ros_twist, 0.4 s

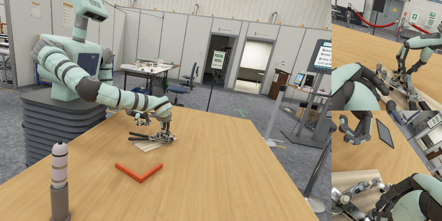R 605 -86 53, 11 4 -99, 8 100 5, 3, tips 13 31 104, 20 46 105, 6 48 104. L 482 -55 54, 44 -74 -50, -86 -51 0, 4, tips 15 -27 90, 15 -52 91, 5 -36 62. Base. Camera 739 -944 449, -16 94 -30, 97 21 14

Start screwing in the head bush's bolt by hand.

right_twist: {linear: {x: -0.002, y: -0.001, z: -0.002}, angular: {x: 0.15, y: 0.07, z: -1.51}}
right_gripper: {position: 0.001}
right_thumb: {thumb_x: 0.000, thumb_y: 0.000, thumb_z: 0.000}
right_index: {index_x: 0.000, index_y: 0.000, index_z: 0.000}
right_middle: {middle_x: 0.000, middle_y: 0.000, middle_z: 0.000}
left_twist: {linear: {x: 0.000, y: 0.000, z: 0.000}, angular: {x: 0.00, y: 0.00, z: 0.00}}
left_gripper: {position: 0.004}
left_thumb: {thumb_x: 0.000, thumb_y: 0.000, thumb_z: 0.000}
left_index: {index_x: 0.000, index_y: 0.000, index_z: 0.000}
left_middle: {middle_x: 0.000, middle_y: 0.000, middle_z: 0.000}
cmd_vel: {linear: {x: 0.000, y: 0.000}, angular: {z: 0.000}}
